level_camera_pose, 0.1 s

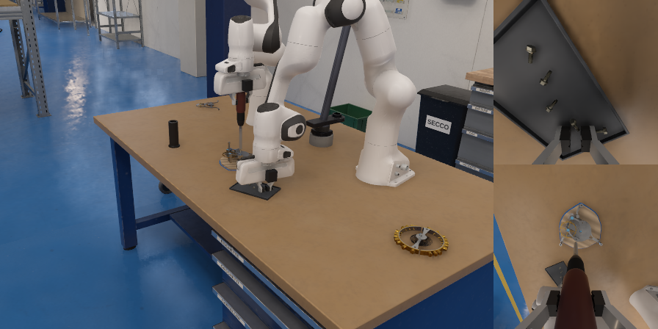R -13 459 1610, 1 100 -2, 83 0 56, 35. L 74 696 1391, 0 100 0, 91 0 42, 11. Camera 713, 1 40 92, 100 -2 0
R497615653501600498583500556035 L518674598500600500591500542011

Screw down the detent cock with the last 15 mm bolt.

R497615653501600498583500556000
